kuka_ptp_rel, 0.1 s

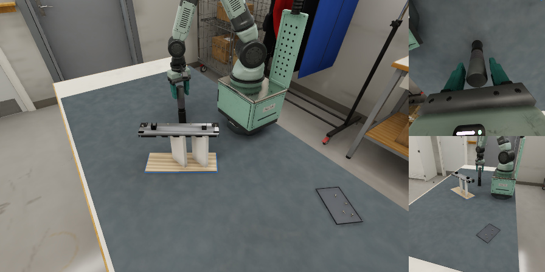R joints 27 22 0 138 -1 20 63, 280 -176 948, -1 0 -100, 100 1 -1, 56. Camera 703 676 1482, -42 -64 -65, -84 55 0

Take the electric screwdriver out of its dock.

PTP_REL {A1 0.10, A2 0.71, A3 -0.02, A4 0.10, A5 0.02, A6 -0.81, A7 -0.14}
